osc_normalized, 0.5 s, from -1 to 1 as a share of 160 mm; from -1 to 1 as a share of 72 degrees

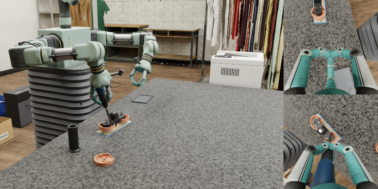R 494 -349 169, 3 35 -94, 9 -93 -35, 13, tips 0 -8 146, 2 2 144, -26 18 146. L 468 19 137, -12 -57 -82, -93 -22 29, 0, tips 0 7 133, 7 -4 133, -6 -4 132. Base. Camera 1107 -1359 555, -39 87 -30, 92 40 0

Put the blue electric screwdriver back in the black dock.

[0.000, 0.000, 0.000, 0.000, 0.000, 0.000, 0.79, 0.000, 0.000, 0.000, 0.000, 0.000, 0.000, 0.000, 0.000, 0.000, 0.000, 0.000, 0.000, 0.000, 0.000, 0.000, 1.00, 0.000, 0.000, 0.000, 0.000, 0.000, 0.000, 0.000, 0.000, 0.000, 0.000, 0.000, 0.000]
